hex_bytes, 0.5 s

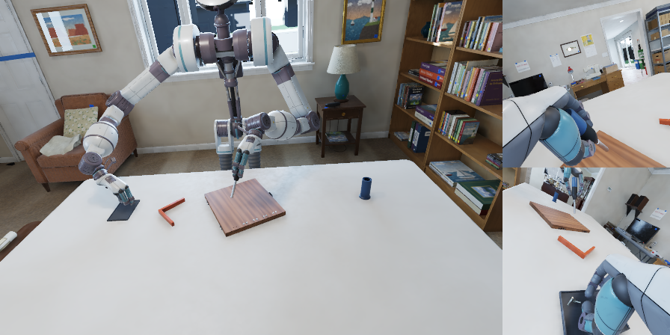R -651 741 1058, 15 99 -3, 80 -14 -59, 0, tips 24 43 134, 27 73 135, 9 54 92. L -103 582 1004, -33 88 -34, 6 38 92, 21, tips 21 -37 153, 33 -81 155, 9 -76 154. Base. Camera 760, -4 49 87, 100 9 0

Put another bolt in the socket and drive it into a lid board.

8877F28457E980782FFFF800800800800800800800800800800800800800800800F3B800800800800800800800800800800800800
